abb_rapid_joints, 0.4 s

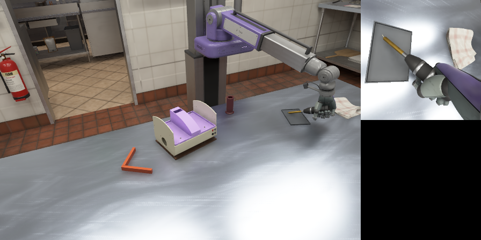R joints -14 77 236 3 -70 -109, 755 154 27, 41 -45 -79, -36 72 -59, 0, tips 36 65 101, 19 31 75, 6 29 74, -8 26 68, -19 29 65. Torso joints 682. Base. Camera 1469 -780 711, -80 27 -53, 35 93 -6
MoveAbsJ [-14.1,76.6,236.3,3.1,-69.6,-109.0], vmax, fine, tool0;
g_MoveTo 0.0;
Set_thumb [36.3,65.5,101.4];
Set_index [19.0,31.0,75.2];
Set_middle [5.6,28.8,74.0];
Set_ring [-8.4,26.0,68.3];
Set_little [-18.7,29.0,64.5];
Set_torso [681.8];
Set_base [0.0,0.0,0.0];

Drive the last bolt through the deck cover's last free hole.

MoveAbsJ [-13.0,76.3,218.8,2.9,-69.4,-106.1], vmax, fine, tool0;
Set_thumb [34.2,70.5,98.4];
Set_index [20.0,31.0,56.2];
Set_middle [5.8,28.8,72.0];
Set_ring [-9.3,27.1,56.3];
Set_little [-14.7,30.0,61.6];
Set_base [0.0,0.1,0.0];
